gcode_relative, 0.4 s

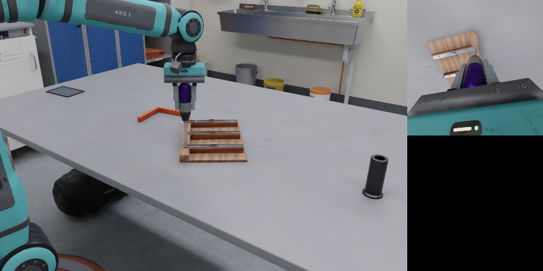R 559 51 156, 0 1 -100, -85 53 1, 35. Base. Camera 40 -858 526, 49 77 -41, 84 -54 -1

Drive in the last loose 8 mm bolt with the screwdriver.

G91 G1 X0.2 Y-0.6 Z0.0 A0.0 B0.0 C0.0 S0.0
